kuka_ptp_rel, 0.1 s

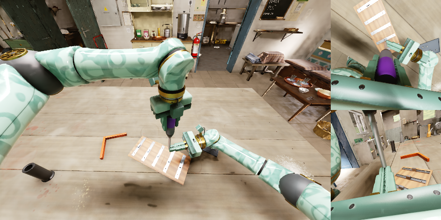R joints 43 32 -60 80 -60 77 -125, 410 -19 877, -27 96 -1, 96 27 0, 2. L joints 109 12 -88 102 -115 112 -101, 408 -9 1047, -1 -1 -100, 43 -90 0, 33. Torso joints 304. Base. Camera 163 2 1345, 73 2 -68, 2 -100 0

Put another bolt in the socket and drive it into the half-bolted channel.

R: PTP_REL {A1 -0.04, A2 -0.13, A3 -0.05, A4 -0.21, A5 -0.03, A6 0.05, A7 -0.17}
R: GRIP(3.7)
L: GRIP(23.4)
